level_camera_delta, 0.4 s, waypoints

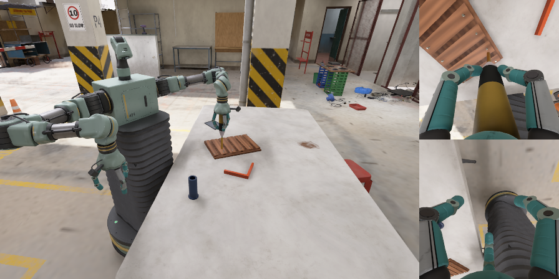R -354 533 653, -1 100 1, -73 -1 68, 96, tips 0 -56 147, 48 28 147, -49 28 147. L 70 521 1133, 2 100 -6, 25 -6 -97, 30, tips 0 25 146, 18 -11 146, -19 -12 146. Base. Camera 702, 0 47 88, 100 0 0

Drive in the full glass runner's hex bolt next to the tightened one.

R500500500501500501501t500500500i500500500m500500500 L508504498500500500485t500468481i463523468m538522469 B500500500
